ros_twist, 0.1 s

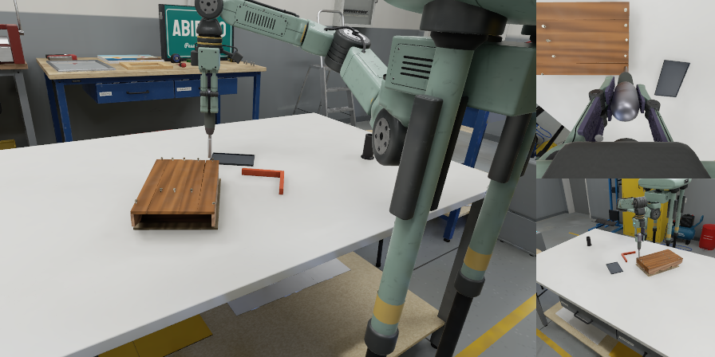R 745 158 232, 0 1 -100, 87 -48 0, 33. Base. Camera -174 598 460, 75 -53 -40, -56 -83 5

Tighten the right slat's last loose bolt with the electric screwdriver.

twist: {linear: {x: -0.010, y: -0.017, z: -0.010}, angular: {x: -0.12, y: -0.03, z: 0.00}}
gripper: {position: 0.015}
cmd_vel: {linear: {x: 0.000, y: 0.000}, angular: {z: 0.00}}
